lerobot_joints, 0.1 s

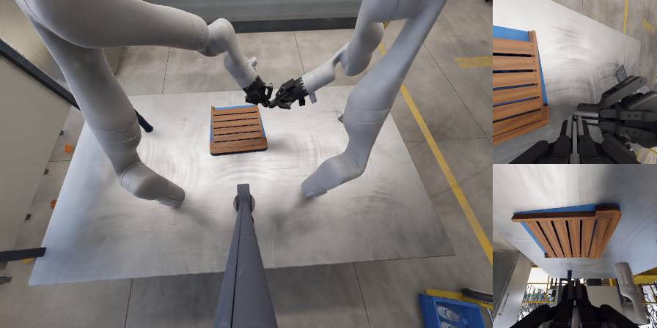R joints 17 26 37 123 -64 77 -31, 403 -155 217, 0 77 -64, -100 0 -1, 2. L joints 37 25 -4 99 -36 40 -16, 396 -116 236, 0 -54 -84, 0 -84 54, 5. Camera -104 -3 800, 36 -2 -93, -6 -100 0
{"right_j1.pos": 17.4, "right_j2.pos": 25.9, "right_j3.pos": 36.7, "right_j4.pos": 122.7, "right_j5.pos": -63.9, "right_j6.pos": 77.3, "right_j7.pos": -30.8, "right_grip.pos": 2, "left_j1.pos": 36.8, "left_j2.pos": 24.7, "left_j3.pos": -4.1, "left_j4.pos": 98.6, "left_j5.pos": -36.0, "left_j6.pos": 40.4, "left_j7.pos": -15.8, "left_grip.pos": 5}

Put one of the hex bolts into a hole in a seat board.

{"right_j1.pos": 17.4, "right_j2.pos": 25.9, "right_j3.pos": 36.7, "right_j4.pos": 122.7, "right_j5.pos": -63.9, "right_j6.pos": 77.3, "right_j7.pos": -30.8, "right_grip.pos": 19, "left_j1.pos": 36.8, "left_j2.pos": 24.8, "left_j3.pos": -4.1, "left_j4.pos": 98.6, "left_j5.pos": -36.0, "left_j6.pos": 40.3, "left_j7.pos": -15.8, "left_grip.pos": 0}
